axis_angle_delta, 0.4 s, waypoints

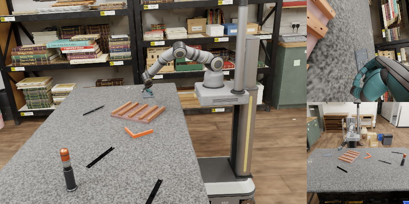R 495 -166 71, -42 -17 -89, 44 -90 -3, 0, tips 14 34 90, 16 44 91, 5 36 58. Base. Camera 436 1713 743, 2 -93 -36, -100 0 -6

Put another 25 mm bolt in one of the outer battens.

position: -2.6 8.3 0.1; rotation: -0.50 0.68 0.53 20.4; thumb: 0.0 0.1 -0.1; index: 0.0 -0.1 0.0; middle: 0.0 0.0 0.1
base: 0.0 0.1 0.0
